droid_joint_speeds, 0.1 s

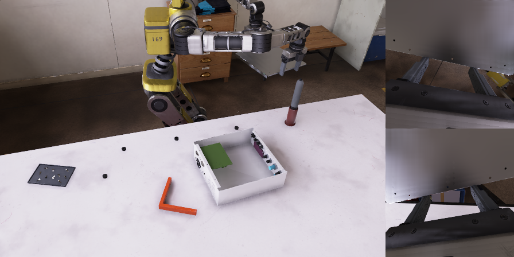R joints 95 17 -105 60 -75 81 -75, 559 -103 893, -4 6 -100, 90 44 -1, 84. L joints 98 42 -104 106 -86 77 -1, 434 152 892, 2 -6 -100, -90 -44 1, 84. Torso joints 365. Base. Camera 6 -1464 1710, 5 76 -65, 100 -6 0

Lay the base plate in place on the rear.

[0.00, 0.02, 0.00, 0.00, 0.00, 0.01, -0.01, 0.24, -0.01, -0.04, 0.01, -0.04, 0.01, 0.00, -0.04, 0.24, 0.000, -0.318, 0.007, -0.34]
